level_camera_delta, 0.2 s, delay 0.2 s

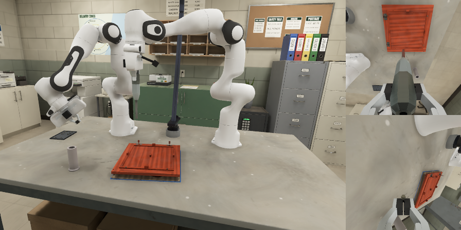R -540 344 1102, 61 79 10, 77 -62 17, 2. L -171 73 943, 0 100 0, -3 0 -100, 34. Camera 494, 1 25 97, 100 -3 0

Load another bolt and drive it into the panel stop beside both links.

R574479443539536476499 L442474470500500501466
